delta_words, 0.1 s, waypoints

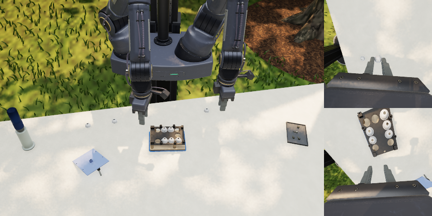R -68 823 800, 0 100 0, -22 0 -98, 33. L 245 824 870, 0 100 0, 5 0 -100, 21. Base. Camera 920, 0 69 72, 100 0 0

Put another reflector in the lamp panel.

R left 67 away 37 cw 1 L left 76 up 3 near 25 tipaway 0 close 3 B500499500
